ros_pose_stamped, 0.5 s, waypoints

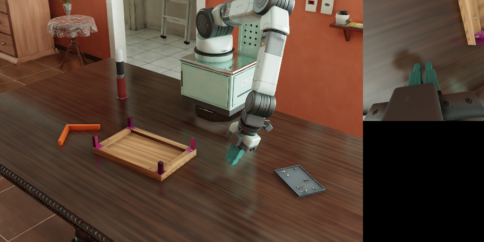R 334 303 47, 13 -32 -94, -15 -94 30, 11. Camera 1365 983 815, -67 -58 -46, -65 76 0
pose: {position: {x: 0.3335, y: 0.3034, z: 0.0472}, orientation: {x: 0.983, y: -0.064, z: 0.076, w: 0.157}}
gripper: {position: 0.0109}

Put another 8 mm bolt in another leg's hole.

pose: {position: {x: 0.3018, y: 0.3754, z: 0.0461}, orientation: {x: 0.943, y: -0.142, z: 0.230, w: 0.196}}
gripper: {position: 0.0118}
